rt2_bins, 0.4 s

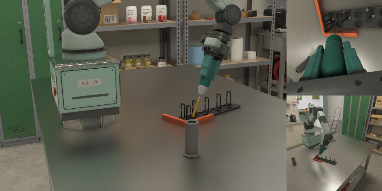R 413 -141 162, -43 -15 -89, 82 34 -45, 36. Camera -203 -1332 449, 29 92 -26, 95 -31 -3

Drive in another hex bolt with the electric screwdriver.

0 107 121 175 143 87 127 185
